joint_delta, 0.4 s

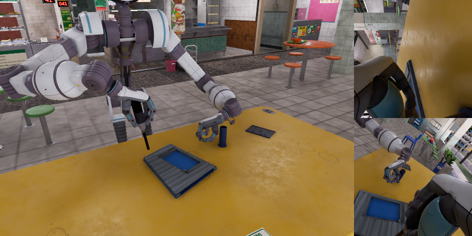R joints 80 49 -62 100 105 -67 -48, 667 -127 1046, 2 12 -99, 2 99 12, 24, tips 22 31 153, 35 74 155, 9 77 154. L joints 21 41 -12 97 103 -76 -150, 577 229 807, 59 -59 -55, 71 70 0, 0, tips 24 -51 133, 28 -66 134, 9 -56 81. Torso joints 519. Base. Camera 1529 -367 1458, -83 38 -42, 43 90 -3

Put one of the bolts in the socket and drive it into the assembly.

R460440523494547524370485t503532490i496484494m499484493 L499500500501500500500500t500498499i501503498m500500500 B500500500
